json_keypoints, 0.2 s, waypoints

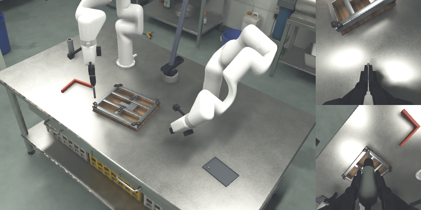R 509 -132 1038, 1 0 -100, -67 -75 -1, 31. L 410 335 831, 1 -60 -80, -94 27 -22, 2. Camera 1370 960 1989, -60 -46 -66, -63 78 3
{"right": {"points": [508.3, -132.3, 1157.9, 526.4, -113.3, 1038.1, 492.5, -151.1, 1037.7]}, "left": {"points": [409.5, 407.6, 926.3, 400.2, 338.0, 828.3, 420.7, 332.0, 833.0]}}

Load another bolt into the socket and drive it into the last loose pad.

{"right": {"points": [508.5, -132.6, 1158.6, 516.2, -125.0, 1038.7, 502.8, -139.9, 1038.6]}, "left": {"points": [410.8, 381.6, 899.7, 396.7, 291.3, 821.3, 416.2, 288.0, 824.2]}}
